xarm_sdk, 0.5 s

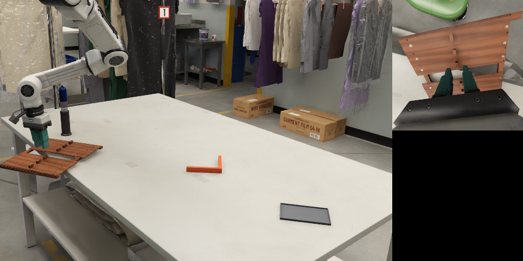R 334 282 70, 11 -1 -99, -45 89 -5, 26. Base. Camera -189 -1248 644, 61 72 -32, 77 -64 3
arm.set_servo_cartesian([333.8, 281.6, 70.0, -176.9, 5.5, -153.2])
arm.set_gripper_position(235)
base.move(0.0, 0.0, 0.0)

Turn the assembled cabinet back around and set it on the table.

arm.set_servo_cartesian([335.9, 281.6, 60.6, -176.9, 5.5, -153.2])
arm.set_gripper_position(199)
